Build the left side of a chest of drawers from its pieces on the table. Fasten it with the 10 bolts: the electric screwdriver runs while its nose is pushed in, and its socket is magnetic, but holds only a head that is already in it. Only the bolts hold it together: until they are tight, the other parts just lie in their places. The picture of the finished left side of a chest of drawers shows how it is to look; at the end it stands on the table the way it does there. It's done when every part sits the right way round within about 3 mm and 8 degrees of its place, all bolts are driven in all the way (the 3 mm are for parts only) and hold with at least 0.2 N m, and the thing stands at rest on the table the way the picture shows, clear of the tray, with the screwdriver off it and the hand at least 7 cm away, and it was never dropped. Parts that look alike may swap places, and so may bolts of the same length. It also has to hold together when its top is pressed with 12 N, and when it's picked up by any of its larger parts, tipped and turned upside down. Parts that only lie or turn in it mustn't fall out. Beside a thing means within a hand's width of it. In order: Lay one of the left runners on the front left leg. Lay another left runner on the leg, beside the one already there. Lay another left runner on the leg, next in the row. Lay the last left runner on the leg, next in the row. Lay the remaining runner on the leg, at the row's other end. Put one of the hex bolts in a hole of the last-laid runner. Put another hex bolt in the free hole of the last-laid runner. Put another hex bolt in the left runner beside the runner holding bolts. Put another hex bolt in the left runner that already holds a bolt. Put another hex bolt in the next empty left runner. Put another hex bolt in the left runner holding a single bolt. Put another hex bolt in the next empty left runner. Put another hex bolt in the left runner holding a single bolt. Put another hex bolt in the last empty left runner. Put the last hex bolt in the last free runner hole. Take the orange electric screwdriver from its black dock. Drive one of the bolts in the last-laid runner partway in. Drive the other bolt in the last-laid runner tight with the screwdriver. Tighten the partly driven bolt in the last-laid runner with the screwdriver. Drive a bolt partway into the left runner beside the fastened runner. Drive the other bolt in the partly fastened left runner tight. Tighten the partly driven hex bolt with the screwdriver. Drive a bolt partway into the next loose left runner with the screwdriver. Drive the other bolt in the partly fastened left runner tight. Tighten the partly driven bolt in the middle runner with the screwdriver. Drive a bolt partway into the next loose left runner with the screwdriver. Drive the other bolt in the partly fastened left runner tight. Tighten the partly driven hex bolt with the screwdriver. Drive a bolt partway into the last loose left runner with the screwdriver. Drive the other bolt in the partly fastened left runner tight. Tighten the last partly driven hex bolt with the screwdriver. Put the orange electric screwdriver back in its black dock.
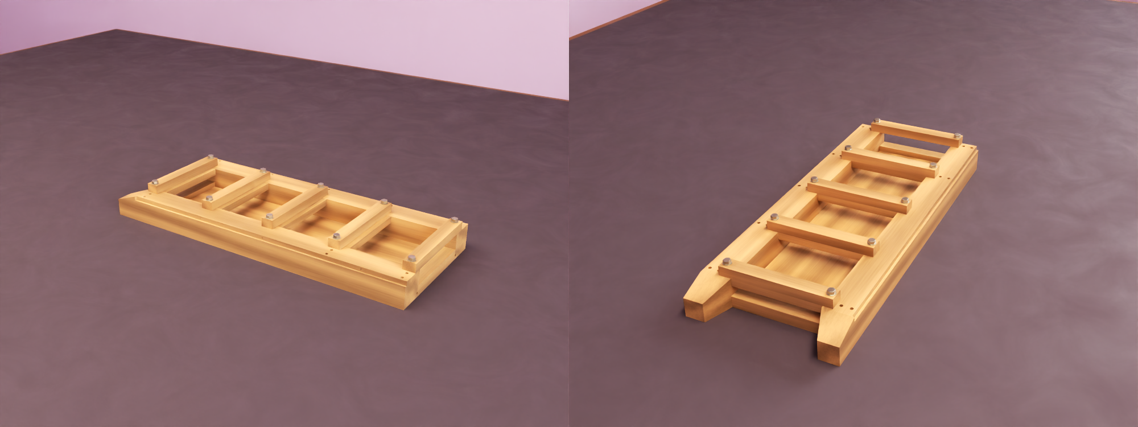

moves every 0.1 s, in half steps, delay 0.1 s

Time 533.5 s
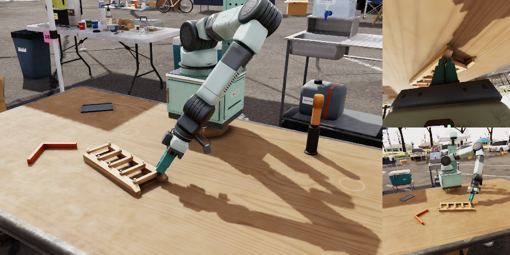C524 R476648495448585494507497400014e552536526

hold
hold
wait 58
R500486500
R500466500500500500505
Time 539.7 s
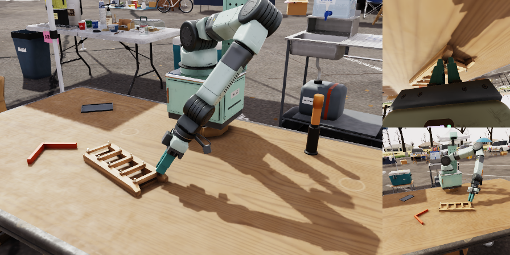C524 R476648495448585494507497400013e552536526

R512442500502494498500
R530420502504486498504
R546410507504478496500
R558410511504470494500
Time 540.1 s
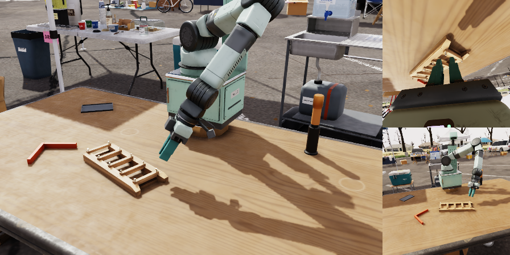C524 R481634495449586492514499401017e554526531

R562412513504466494503
R566408511502464494506
R566412511502464494500
R570418513504462494500
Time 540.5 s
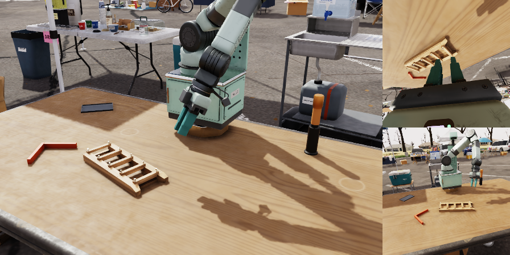C524 R495614497457588481539499408023e556504548

R550444509504474494500
R520478502502490498500e476470524
Re470482500
R500500500e470484496
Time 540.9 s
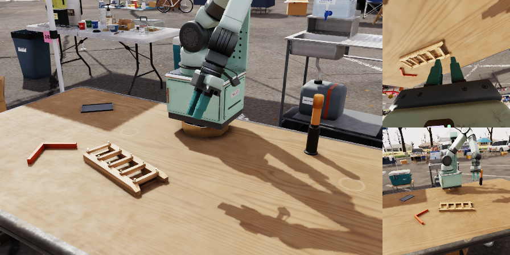C524 R503604499463590476553500415023e553492562

R500500500e470486496
Re470486496
Re472488496
Re472488496
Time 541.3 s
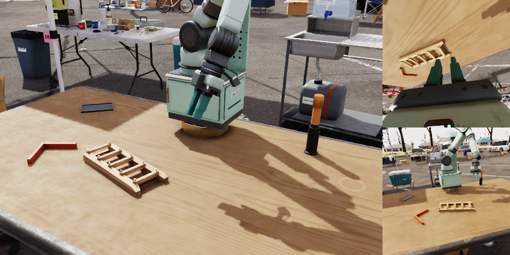C524 R503604499463590477553500415023e546489561

R508494500500496498504e470484504
R536468502502478496500
R558448505504466494500
R542462505504476496500e459468537
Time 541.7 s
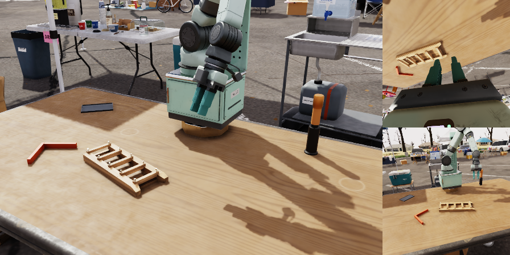C524 R508600499467591474561499421027e540485563

R514488502e472486508
R510496502502494500504
R542478511504474496500
R576462519508454494505e447470543
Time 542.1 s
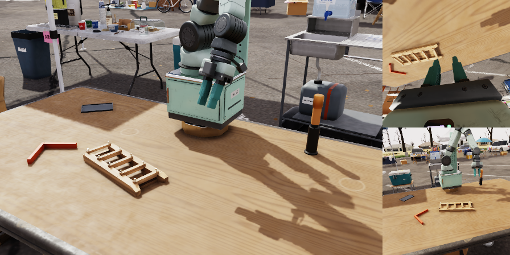C524 R514596500471592472570500428031e534480568

R596468521510446492500
R600482521510444494504
R600494525510442494500
R594500531512442494505
